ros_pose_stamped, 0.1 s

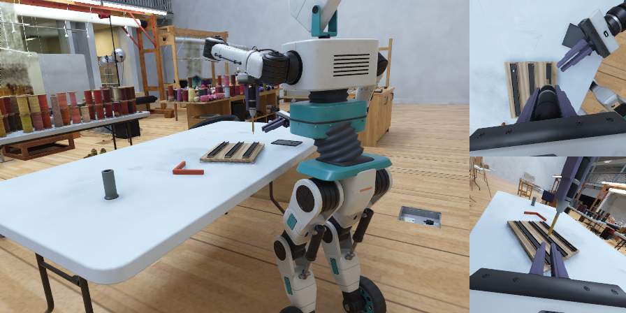R 496 -8 102, -1 96 -28, 97 7 21, 13. L 492 68 220, 0 0 -100, -56 -83 0, 37. Base. Camera -877 878 409, 86 -44 -26, -47 -88 -5
right_pose: {position: {x: 0.4965, y: -0.0083, z: 0.1016}, orientation: {x: -0.494, y: -0.629, z: -0.467, w: 0.377}}
right_gripper: {position: 0.0127}
left_pose: {position: {x: 0.4916, y: 0.0681, z: 0.2205}, orientation: {x: -0.956, y: 0.293, z: -0.001, w: 0.001}}
left_gripper: {position: 0.0372}
base: {forward: 0.0000, left: 0.0000, turn_left: 0.000}

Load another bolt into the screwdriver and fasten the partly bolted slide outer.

right_pose: {position: {x: 0.4932, y: -0.0028, z: 0.1122}, orientation: {x: -0.429, y: -0.726, z: -0.458, w: 0.281}}
left_pose: {position: {x: 0.4852, y: 0.1122, z: 0.2184}, orientation: {x: -0.956, y: 0.293, z: 0.001, w: 0.001}}
left_gripper: {position: 0.0102}
base: {forward: -0.0003, left: 0.0000, turn_left: 0.000}
